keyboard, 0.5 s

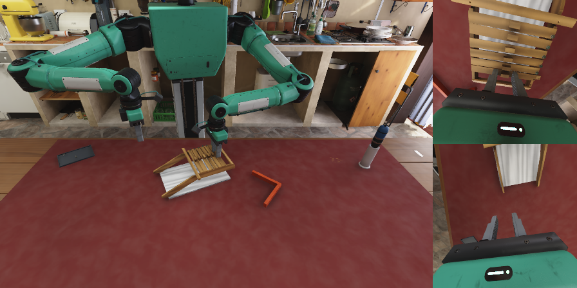R -283 484 701, 0 100 1, 41 1 -91, 32. L 4 601 753, 0 100 0, -41 0 91, 32. Base. Camera 700, 0 60 80, 100 -1 0

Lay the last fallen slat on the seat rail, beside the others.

L> r6 w1
